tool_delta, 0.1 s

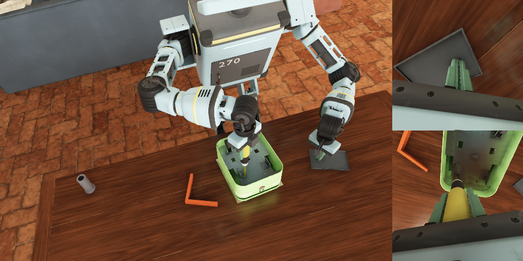R 58 844 583, 0 100 0, 73 0 68, 36. L 382 1087 700, 0 100 0, -66 0 75, 2. Base. Camera 1862, -10 77 63, 99 13 0

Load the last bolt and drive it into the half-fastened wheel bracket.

R499502501499500500490 L500500501500500500498 B500500500
